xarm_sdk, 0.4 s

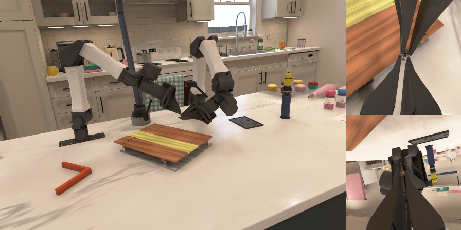R 270 95 112, 31 81 -49, -94 35 0, 6. L 277 113 96, -29 -77 -56, -94 35 0, 8. Camera 1169 -317 412, -88 38 -30, 41 91 -7
right.set_servo_cartesian([270.2, 94.8, 111.7, -179.6, 60.4, -110.2])
right.set_gripper_position(70)
left.set_servo_cartesian([277.1, 113.1, 96.1, 179.9, -55.6, -110.5])
left.set_gripper_position(89)

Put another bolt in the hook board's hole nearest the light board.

right.set_servo_cartesian([268.3, 85.8, 116.1, -178.8, 60.0, -108.8])
right.set_gripper_position(49)
left.set_servo_cartesian([276.6, 113.8, 97.3, 180.0, -55.7, -110.8])
left.set_gripper_position(88)
